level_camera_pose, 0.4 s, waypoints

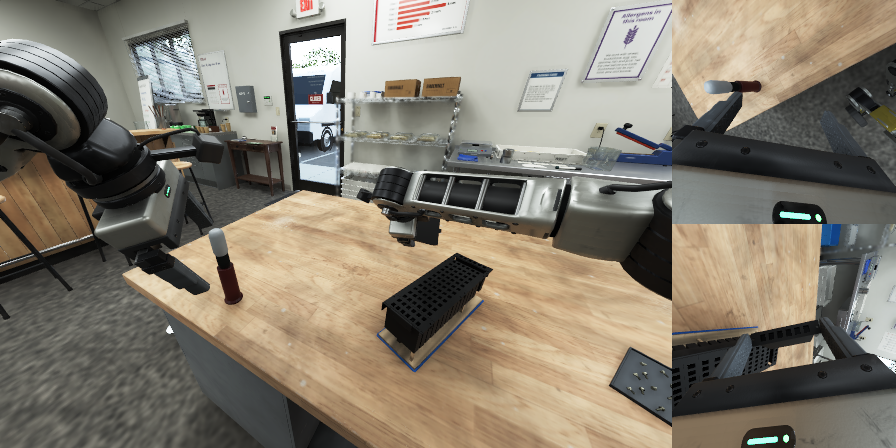R 186 243 487, 44 61 66, 18 -78 60, 93. L -197 181 274, 10 91 41, 31 36 -88, 108. Base. Camera 471, 0 45 89, 100 0 0
R546561372544561566518422560093 L451545319510591541531536412108 B500500500

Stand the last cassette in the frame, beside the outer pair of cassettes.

R560559371557558558560422520080
